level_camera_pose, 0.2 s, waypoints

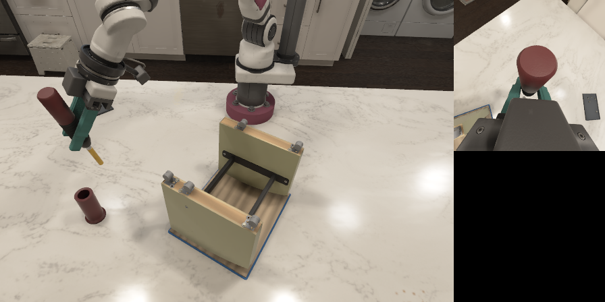R -274 362 374, -51 83 -23, -58 -13 80, 29. Camera 610, 3 72 69, 100 -4 0
R432591344449583477442487580029

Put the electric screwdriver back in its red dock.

R424596339442576471453498588000
